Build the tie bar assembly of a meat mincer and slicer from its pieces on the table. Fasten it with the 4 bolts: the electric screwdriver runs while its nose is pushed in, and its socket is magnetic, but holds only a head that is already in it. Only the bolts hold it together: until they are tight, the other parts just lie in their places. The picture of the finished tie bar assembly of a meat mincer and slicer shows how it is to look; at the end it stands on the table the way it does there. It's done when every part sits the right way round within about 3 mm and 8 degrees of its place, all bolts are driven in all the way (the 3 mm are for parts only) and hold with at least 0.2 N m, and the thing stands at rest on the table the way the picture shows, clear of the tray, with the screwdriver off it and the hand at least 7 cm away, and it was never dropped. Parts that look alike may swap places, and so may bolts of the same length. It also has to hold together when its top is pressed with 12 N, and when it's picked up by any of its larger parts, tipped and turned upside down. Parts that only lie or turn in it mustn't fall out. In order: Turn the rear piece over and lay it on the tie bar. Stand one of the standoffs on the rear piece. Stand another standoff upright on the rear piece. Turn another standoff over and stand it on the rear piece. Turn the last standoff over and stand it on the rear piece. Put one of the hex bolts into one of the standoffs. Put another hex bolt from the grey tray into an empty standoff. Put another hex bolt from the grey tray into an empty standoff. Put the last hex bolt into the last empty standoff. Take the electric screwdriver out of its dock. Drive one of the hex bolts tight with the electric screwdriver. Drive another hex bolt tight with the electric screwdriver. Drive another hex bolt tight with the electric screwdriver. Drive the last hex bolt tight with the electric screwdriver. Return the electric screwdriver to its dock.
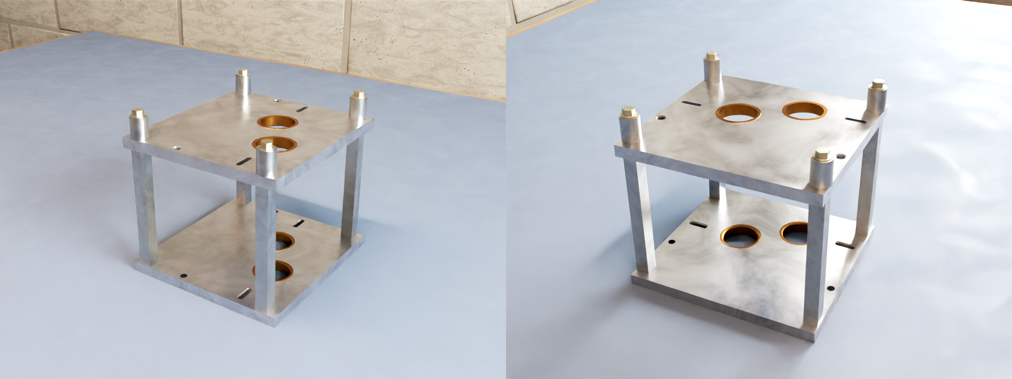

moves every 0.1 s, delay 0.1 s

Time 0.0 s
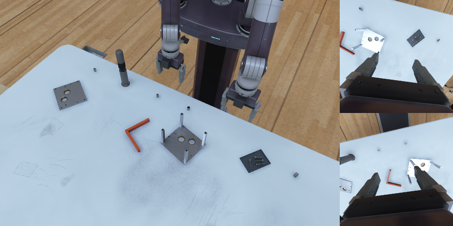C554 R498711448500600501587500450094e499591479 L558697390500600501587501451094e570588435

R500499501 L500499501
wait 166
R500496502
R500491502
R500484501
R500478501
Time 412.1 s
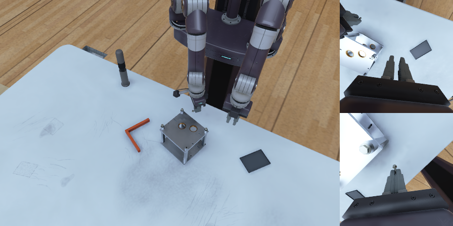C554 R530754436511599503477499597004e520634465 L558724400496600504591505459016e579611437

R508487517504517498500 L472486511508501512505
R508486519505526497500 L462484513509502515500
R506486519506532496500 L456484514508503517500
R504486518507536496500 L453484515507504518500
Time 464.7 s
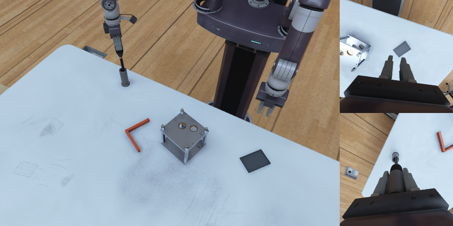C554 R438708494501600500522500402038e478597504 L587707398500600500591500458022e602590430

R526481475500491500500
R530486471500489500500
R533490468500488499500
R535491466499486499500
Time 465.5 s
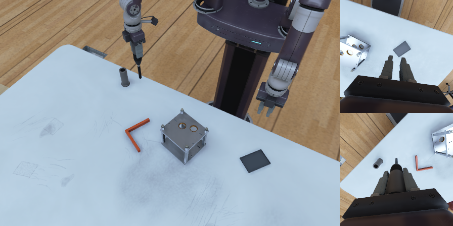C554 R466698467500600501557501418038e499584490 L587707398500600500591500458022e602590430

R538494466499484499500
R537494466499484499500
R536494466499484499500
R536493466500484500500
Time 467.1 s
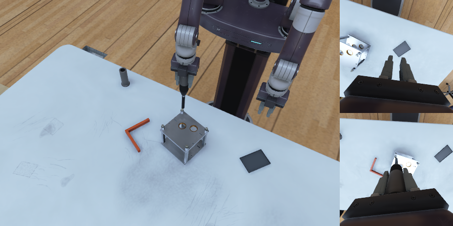C554 R512696424501600501596500472038e524586468 L587708398500600500591500458022e602590430

hold
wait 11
R500500502
R499503503
R499505504
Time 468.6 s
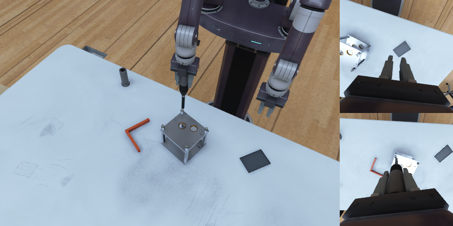C554 R511697424501600501596499472038e524586467 L587708398500600500591500458022e602590430

R499505505
R499504504
R500504502
R500505501
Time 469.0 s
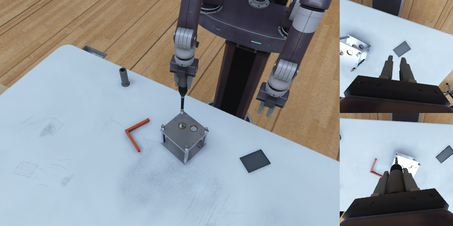C554 R511699425501600501596499472038e523587467 L587708398500600500591500458022e602590430

R500505501
R501505501
R501505501
R500504501499500500500
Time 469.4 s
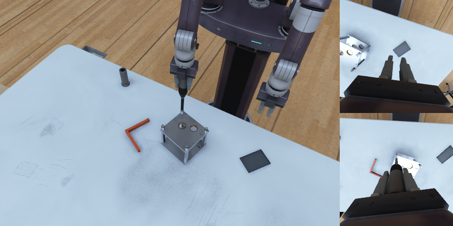C554 R511702425501600501596500472038e523589465 L587708398500600500591500458022e602590430

R500502501
R500502501
R500503501
R500504501
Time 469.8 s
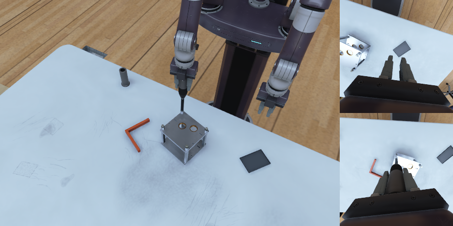C554 R511702425501600501596500472038e523589465 L587708398500600500591500458022e602590430

hold
R500503501
R500503501
R500504501
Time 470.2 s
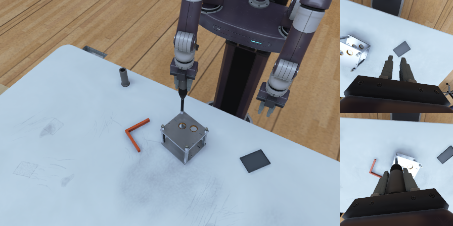C554 R511702425501600501596500472038e523589465 L587708398500600500591500458022e602590430

hold
hold
R500504501
hold
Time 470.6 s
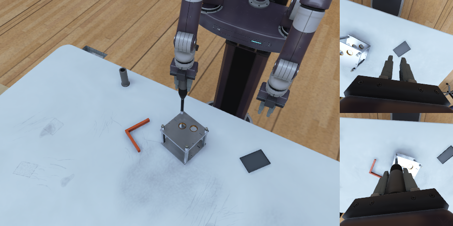C554 R511703425501600501596500472038e523590465 L587708398500600500591500458022e602590430

hold
R500504501
hold
R500504501
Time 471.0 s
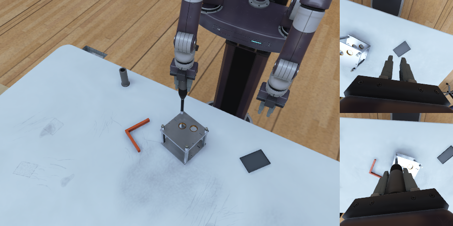C554 R511703425501600501596500472038e523590464 L587708398500600500591500458022e602590430

hold
R500504501
hold
R500504501
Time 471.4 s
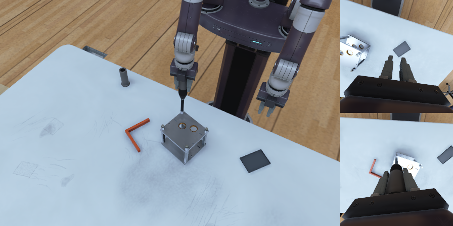C554 R511703425501600501596500472038e523590464 L587708398500600500591500458022e602590430

hold
R500504501
hold
R500504501
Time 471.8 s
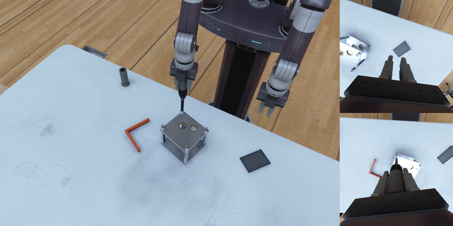C554 R511703425501600501596500472038e523590464 L587708398500600500591500458022e602590430

hold
R500504501
hold
R500504501
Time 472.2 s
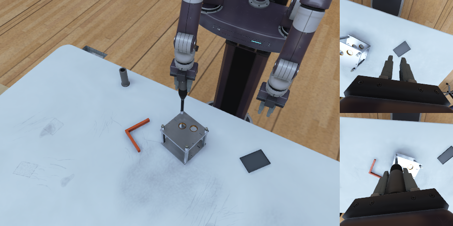C554 R511704425501600501596500473038e523590464 L587707398500600500591500458022e602590430

hold
hold
R500505501
hold
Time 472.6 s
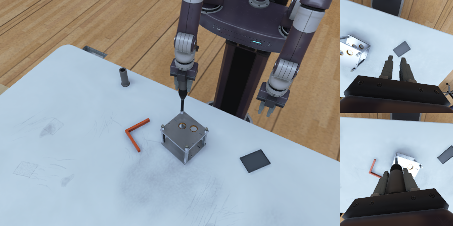C554 R511704425501600501596500472038e523590464 L587707398500600500591500458022e602590430

R500504501
hold
hold
hold
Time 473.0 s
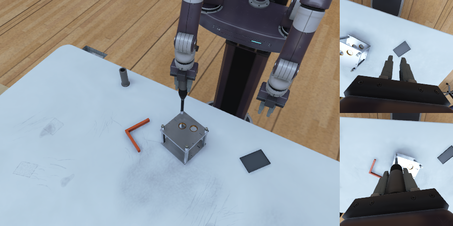C554 R511704425501600501596500472038e523590464 L587708398500600500591500458022e602590430

R500505501
hold
hold
R500504501
hold
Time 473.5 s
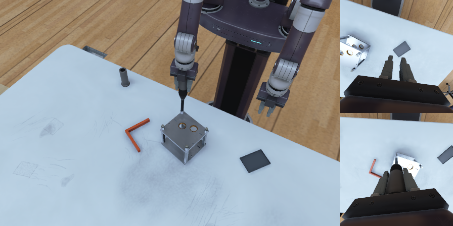C554 R511704425501600501596500472038e523590464 L587707398500600500591500458022e602590430

hold
hold
hold
hold
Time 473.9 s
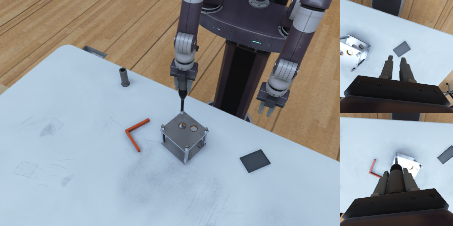C554 R511704425501600501596500472038e523590464 L587707398500600500591500458022e602590430

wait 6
R500502501
R500499501
R500495501
R500490502
R500484502
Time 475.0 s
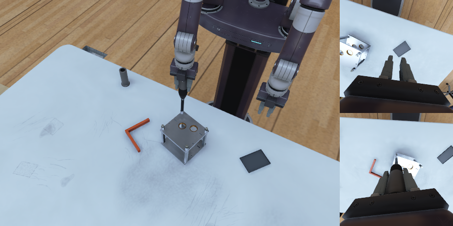C554 R511703425501600501596500472038e523589465 L587708398500600500591500458022e602590430

R501476502
R501476502
R500479501
R500483500
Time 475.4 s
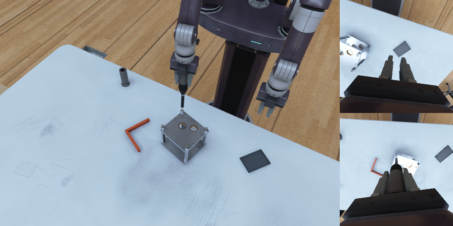C554 R511695425501600500596500472038e524585469 L587707398500600500591500458022e602590430

R500487500
R500493501
R500497501
hold
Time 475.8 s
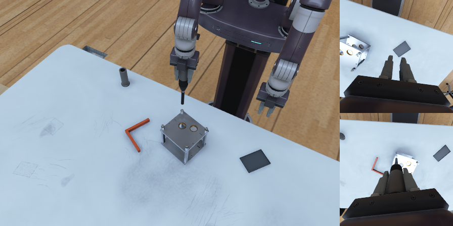C554 R511690425501600501596499472038e525582471 L587708398500600500591500458022e602590430

hold
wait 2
B501502500
B506511500
B515524500
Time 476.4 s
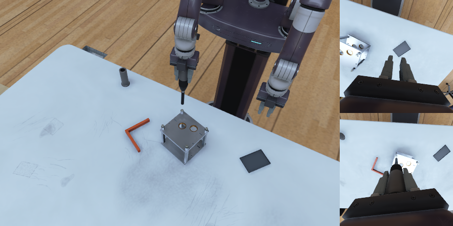C554 R511690424501600500596499472038e526582470 L588707397500600500591500458022e603590428

B522535500
B525539500
B523537500
R500498501 B517527500
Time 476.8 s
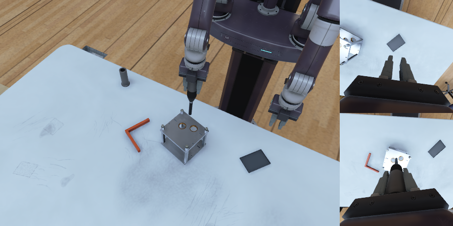C554 R521690406500600501596500472038e535583453 L598708379500600501591501458022e612590412

B508513500
hold
hold
hold
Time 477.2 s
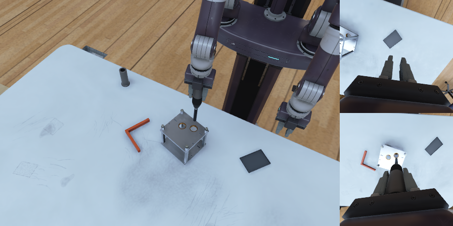C554 R523690404501600501596499472038e537582451 L599707377500600500591500458022e614589410

hold
hold
hold
hold
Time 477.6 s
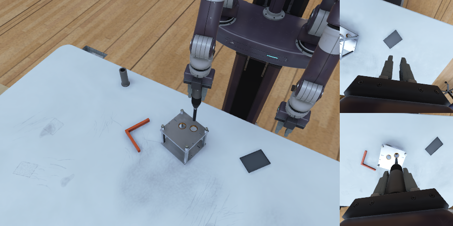C554 R523690403501600501596500472038e537583450 L599708376500600500591500458022e614590409

hold
hold
hold
hold
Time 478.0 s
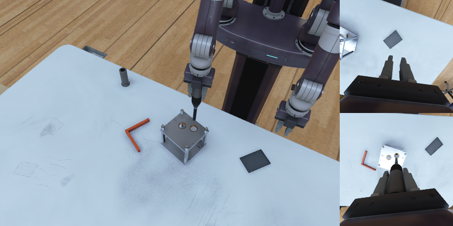C554 R522690404501600500596499472038e537582450 L599707377500600500591500458022e614590409

hold
hold
hold
hold
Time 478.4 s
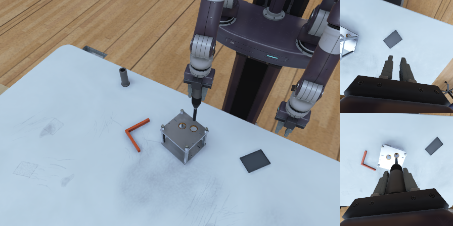C554 R523690404501600501596499472038e537582450 L599708377500600500591500458022e614590409

hold
R499496498
R498493494
R496493486
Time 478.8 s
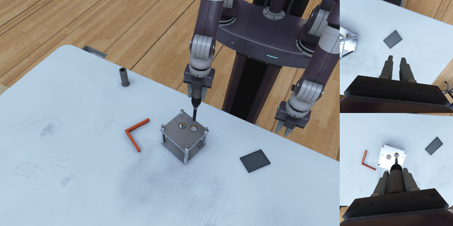C554 R522689403501600501596499472038e536583450 L599708377500600500591500458022e614590409

R493495477
R490500468
R488505462
R489509463499501500500
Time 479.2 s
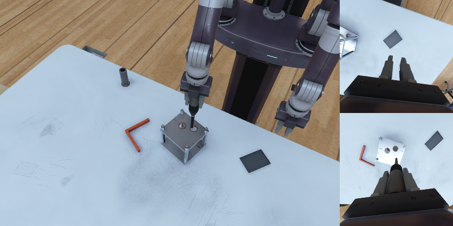C554 R518690390501600502596499472038e534589442 L599708377500600500591500458022e614590409

R490511467
R493510477
R496507487499500501500
R499503495
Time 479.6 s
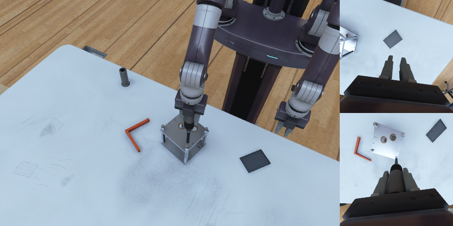C554 R515694379501600501596499471038e532597435 L599708377500600500591500458022e614590409

hold
hold
hold
R500498501
hold
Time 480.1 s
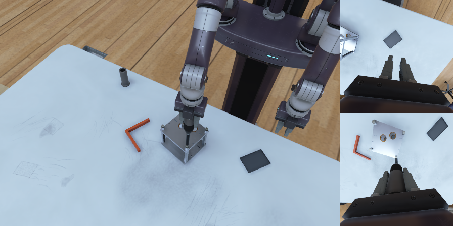C554 R515695378501600501596500471038e532599434 L599708377500600500591500458022e614590409

hold
hold
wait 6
R501500502
R501503503
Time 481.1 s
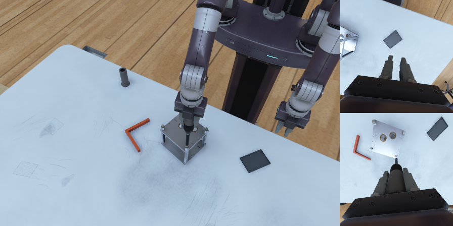C554 R515695378501600501596500471038e532599434 L599708377500600500591500458022e614590409

R501505503
R501505503
R501504502
R501504502
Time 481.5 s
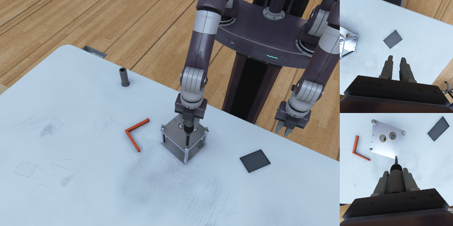C554 R515699379501600501596500471038e531600433 L599708377500600500591500458022e614590409

R500504501
R500505501
R500505501
R501507502
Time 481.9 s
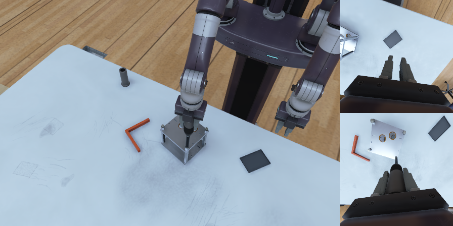C554 R515700378501600501596500471038e531602432 L599707377500600500591500458022e614590409

hold
hold
R500504501
R500505501
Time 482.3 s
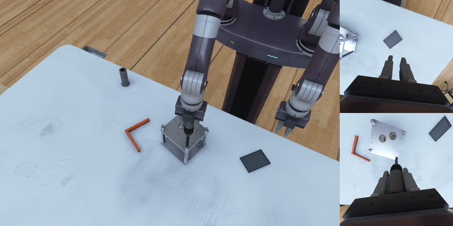C554 R515701379501600501596499471038e531602432 L599708377500600500591500458022e614590409

hold
hold
R502506504
hold
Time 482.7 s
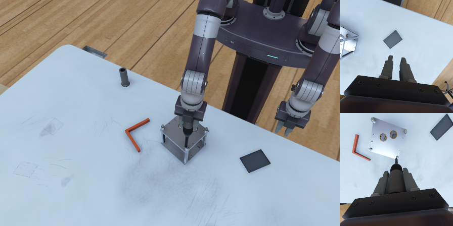C554 R515701379499600502596502471038e531602432 L599708377500600500591500458022e614590409

hold
R500505500
R499505502
hold
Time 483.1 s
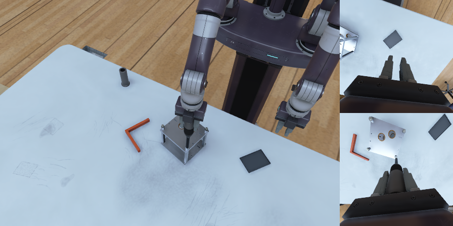C554 R515701378499600500596501471038e531602432 L599708377500600500591500458022e614590409

hold
hold
hold
hold
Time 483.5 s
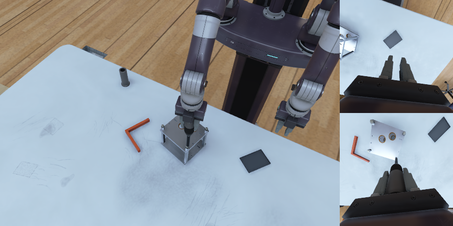C554 R516701378502600500596498471038e531602432 L599707377500600500591500458022e614590409

R499506503
hold
hold
R503506503
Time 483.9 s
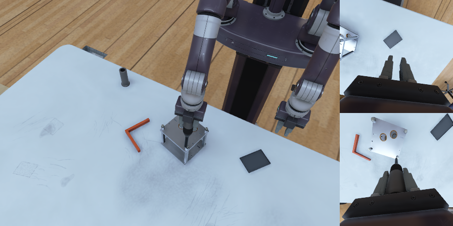C554 R515701379499600502596502471038e532602432 L599707377500600500591500458022e614590409

R500505500
hold
hold
R501506506
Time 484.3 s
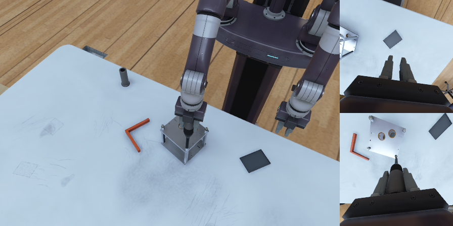C554 R515701378499600499596501471038e531602432 L599708377500600500591500458022e614590409

R503506504
hold
hold
hold
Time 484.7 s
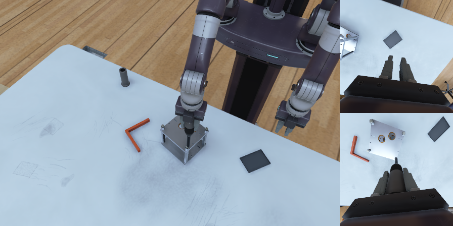C554 R516701378502600499596498471038e531602432 L599708377500600500591500458022e614590409

hold
hold
hold
R503505501
